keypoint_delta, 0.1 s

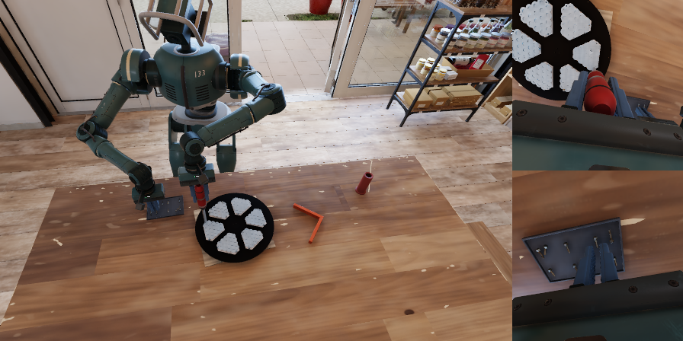R -375 952 619, 0 100 0, -97 0 -23, 9. L -159 771 545, 5 97 -25, -98 0 -21, 30. Base. Camera 983, 3 75 66, 100 -4 0

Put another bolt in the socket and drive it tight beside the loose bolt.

R500500500504500501495500499 L500503500529500506471500494 B500500500
